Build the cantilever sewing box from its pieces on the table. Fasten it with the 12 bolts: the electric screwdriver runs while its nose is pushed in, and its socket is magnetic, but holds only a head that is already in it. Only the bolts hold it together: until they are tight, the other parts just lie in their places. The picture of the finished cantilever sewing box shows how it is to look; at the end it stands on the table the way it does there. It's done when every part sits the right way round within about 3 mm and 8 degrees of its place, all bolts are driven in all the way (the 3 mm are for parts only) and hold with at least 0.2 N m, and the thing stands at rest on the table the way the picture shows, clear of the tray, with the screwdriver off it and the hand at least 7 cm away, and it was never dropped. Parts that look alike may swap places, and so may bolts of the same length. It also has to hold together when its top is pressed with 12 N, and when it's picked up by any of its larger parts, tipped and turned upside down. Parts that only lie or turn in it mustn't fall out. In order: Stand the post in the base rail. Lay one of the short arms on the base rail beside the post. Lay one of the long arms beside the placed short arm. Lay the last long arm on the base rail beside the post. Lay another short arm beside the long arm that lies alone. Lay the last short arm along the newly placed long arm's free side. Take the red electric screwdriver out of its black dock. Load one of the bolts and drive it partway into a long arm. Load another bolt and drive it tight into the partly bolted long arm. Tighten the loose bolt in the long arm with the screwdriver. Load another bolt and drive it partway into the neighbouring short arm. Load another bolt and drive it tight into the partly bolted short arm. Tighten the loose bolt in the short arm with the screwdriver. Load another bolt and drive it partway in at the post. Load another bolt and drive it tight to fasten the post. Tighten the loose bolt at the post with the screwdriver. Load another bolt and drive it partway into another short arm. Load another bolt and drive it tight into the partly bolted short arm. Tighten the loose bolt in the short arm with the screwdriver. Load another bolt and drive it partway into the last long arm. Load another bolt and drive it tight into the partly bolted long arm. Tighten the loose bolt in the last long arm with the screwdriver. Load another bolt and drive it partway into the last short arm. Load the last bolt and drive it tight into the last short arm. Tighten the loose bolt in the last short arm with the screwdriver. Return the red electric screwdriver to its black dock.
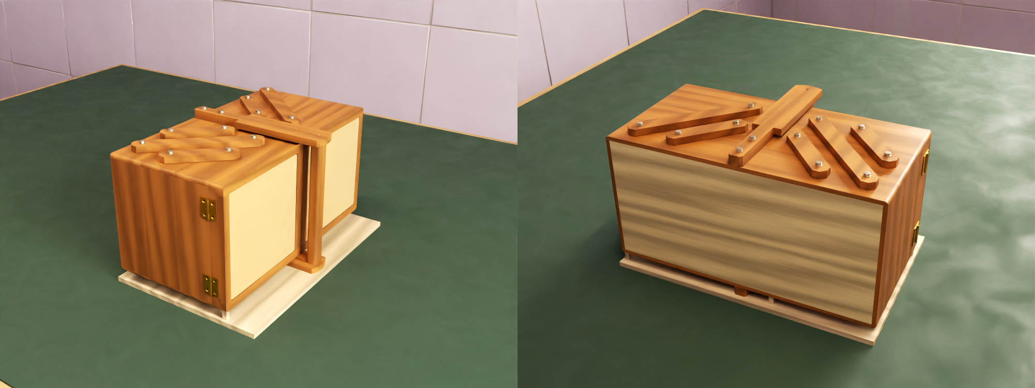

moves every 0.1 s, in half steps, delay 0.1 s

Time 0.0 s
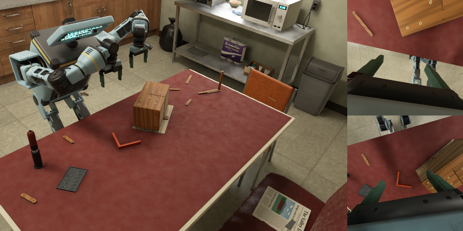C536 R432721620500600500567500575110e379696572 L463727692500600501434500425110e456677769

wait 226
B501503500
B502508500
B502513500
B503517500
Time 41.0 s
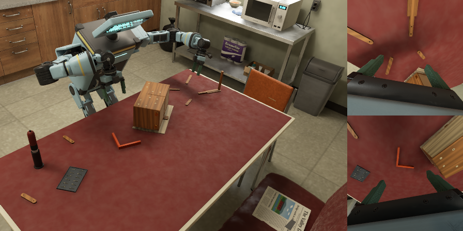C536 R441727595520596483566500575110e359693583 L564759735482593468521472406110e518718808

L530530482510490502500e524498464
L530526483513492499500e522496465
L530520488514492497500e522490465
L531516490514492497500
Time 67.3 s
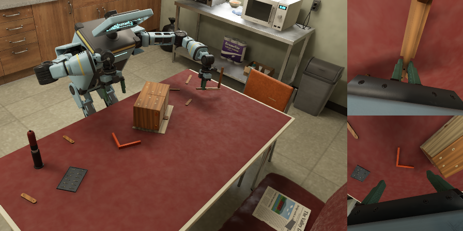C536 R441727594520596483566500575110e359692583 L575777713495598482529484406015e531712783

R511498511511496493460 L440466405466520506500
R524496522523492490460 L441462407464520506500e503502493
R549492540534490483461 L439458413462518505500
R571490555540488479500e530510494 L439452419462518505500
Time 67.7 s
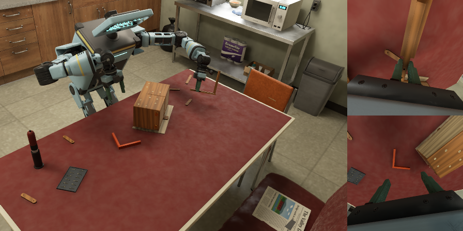C536 R444727597524597492564490576075e359694583 L562769692486590458516460410015e532713782

R582486561542488479500 L438446425462518505500
R586486562542488479500 L436444431460518504500
R587488565542488479500 L434440437460516504500
R588484567540490479500e558522500 L435430441458516503500
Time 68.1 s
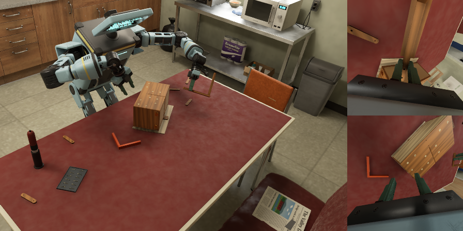C536 R461724610538590524553458573050e368697582 L548758675476574437506436423015e532714781

R585482569537490480500 L437426446458516503500e500514500
R585478569537490480500 L437422453456514503500
R586476567538490478500 L436414459456512503500
R583488563539488481500 L432422470458512503500
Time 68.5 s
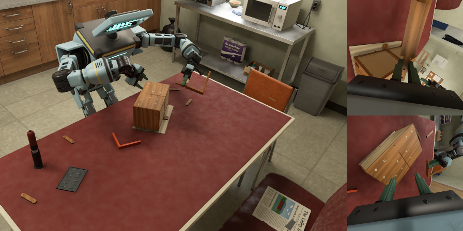C536 R478720623546575548541434563050e381701582 L536743664468553422500417444015e531716781

R586482562540488479500 L428414486454512502500
R588480561540490479500 L429414501454512502500e492518521
R586478560540490479500 L434416509458510503500
R581474558542488479500 L444424513463506503500e491534514
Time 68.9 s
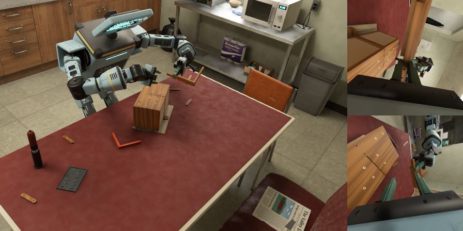C536 R499716638550546574523411539050e398713586 L519723659458521412498403477015e530721784

R574474554543488478500 L459444512471504502500
R562480545540490479500e566556553 L475466510482504502500e492532503
R543486529534492483500 L489484507
R522492515524494488500 L497496501
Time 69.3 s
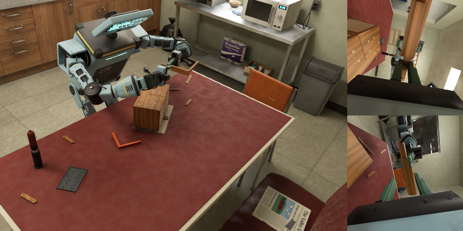C536 R515711650547513588506401511050e415726597 L509710662455501411499400499015e529727786

L498500499
R501498503503500499500e504514506
L500500500
hold
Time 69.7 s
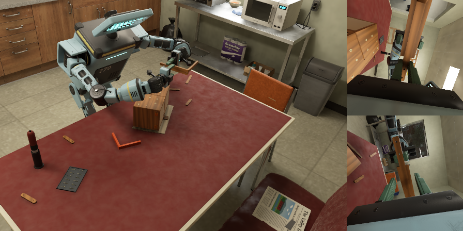C536 R518710652545500589500400500050e419731601 L509710662455501411499400499015e528728786

hold
hold
hold
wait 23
R503500508
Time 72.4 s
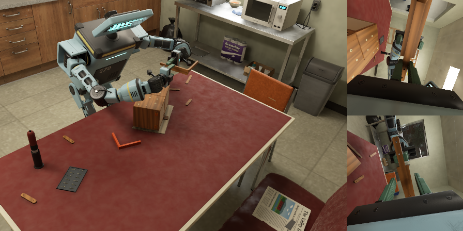C536 R518710652545501589500400500050e419732601 L509710662455501411499400499015e528728786

R506502517502500501500
R508502524
R509500527
R508500524503500499500
